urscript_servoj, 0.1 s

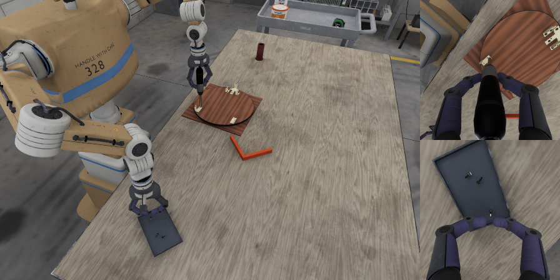R joints 96 34 -124 90 -62 -4 -62, 423 -335 24, 6 -12 -99, -88 -48 0, 9, tips 0 -13 130, 0 12 130. L joints 120 32 -125 120 -61 10 39, 357 241 150, 4 -2 -100, 70 71 2, 23, tips 0 20 146, 0 -20 146. Torso joints 475. Base. Camera 762 -677 824, -25 65 -71, 93 37 1
servoj([1.6761, 0.5887, -2.1717, 1.5778, -1.0796, -0.0611, -1.0786]) # right
rq_move(238) # right
set_thumb([0.000, -0.013, 0.130]) # right
set_index([0.000, 0.012, 0.130]) # right
servoj([2.1025, 0.5531, -2.1794, 2.0903, -1.0610, 0.1744, 0.6835]) # left
rq_move(208) # left
set_thumb([0.000, 0.020, 0.146]) # left
set_index([0.000, -0.020, 0.146]) # left
set_torso([0.475])
set_base([0.000, 0.000, 0.0000])

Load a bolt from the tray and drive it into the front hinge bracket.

servoj([1.6768, 0.5884, -2.1715, 1.5778, -1.0804, -0.0604, -1.0785]) # right
rq_move(237) # right
set_index([0.000, 0.013, 0.130]) # right
servoj([2.0909, 0.5516, -2.1841, 2.0881, -1.0563, 0.1610, 0.6812]) # left
rq_move(238) # left
set_thumb([0.000, -0.004, 0.135]) # left
set_index([0.000, 0.015, 0.128]) # left
